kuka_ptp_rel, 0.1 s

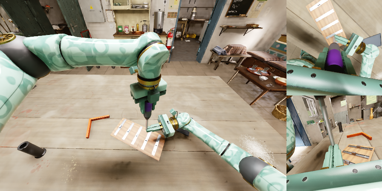R joints 38 29 -52 81 -68 81 -123, 410 -18 871, -26 96 0, 96 26 0, 2. L joints 113 12 -91 102 -111 108 -99, 408 -9 1044, 0 0 -100, 43 -90 0, 33. Torso joints 298. Base. Camera 165 2 1339, 73 2 -68, 2 -100 0

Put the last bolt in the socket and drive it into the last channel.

R: PTP_REL {A1 0.03, A2 -0.03, A3 -0.01, A4 -0.11, A5 -0.01, A6 0.07, A7 -0.06}
R: GRIP(3.7)
L: GRIP(23.4)
